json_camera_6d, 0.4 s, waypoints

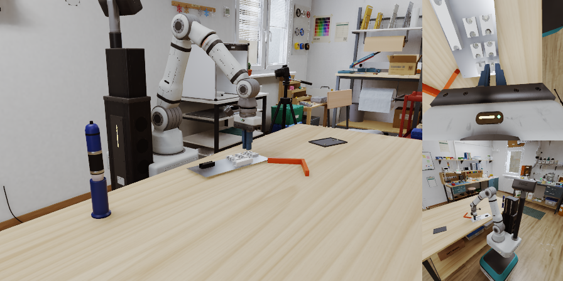R 140 22 1269, 1 97 26, -58 -20 79, 11. Base. Camera 1147, 0 -97 -25
{"arm": {"position": [0.140, 0.022, 1.269], "rotation": [-0.812, 0.159, -0.562, -0.584, -0.203, 0.786], "gripper": 0.011}, "base": [0.000, 0.000, 0.000]}

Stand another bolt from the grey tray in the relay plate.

{"arm": {"position": [0.268, -0.009, 1.337], "rotation": [-0.779, 0.380, -0.500, -0.600, -0.215, 0.771], "gripper": 0.011}, "base": [0.000, 0.000, 0.000]}
